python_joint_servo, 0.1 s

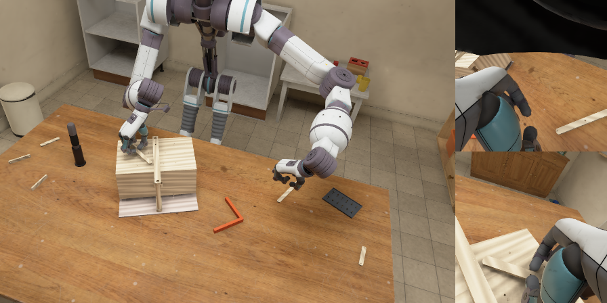R joints 39 10 -30 119 -9 -109 56, 637 -63 179, 4 9 -100, 88 -48 -1, 2, tips 24 42 134, 27 72 135, 9 56 79. L joints 63 67 -51 77 108 -98 -100, 565 548 153, -12 8 -99, 32 95 3, 9, tips 24 -37 133, 26 -79 135, 9 -54 93. Torso joints 517. Base. Camera 1588 532 1150, -74 -17 -65, -29 95 8
right.servo_j([0.684, 0.179, -0.530, 2.078, -0.165, -1.900, 0.973])
right.gripper.move(0.002)
right.move_thumb(0.024, 0.042, 0.134)
right.move_index(0.027, 0.072, 0.135)
right.move_middle(0.009, 0.056, 0.079)
left.servo_j([1.101, 1.170, -0.893, 1.352, 1.882, -1.716, -1.747])
left.gripper.move(0.009)
left.move_thumb(0.024, -0.037, 0.133)
left.move_index(0.026, -0.079, 0.135)
left.move_middle(0.009, -0.054, 0.093)
torso.move(0.517)
base.move(0.000, 0.000, 0.000)

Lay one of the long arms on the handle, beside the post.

right.servo_j([0.679, 0.181, -0.530, 2.078, -0.165, -1.892, 0.973])
right.gripper.move(0.000)
right.move_thumb(0.025, 0.047, 0.132)
right.move_index(0.028, 0.067, 0.133)
left.servo_j([1.050, 1.176, -0.890, 1.277, 1.895, -1.668, -1.841])
left.gripper.move(0.008)
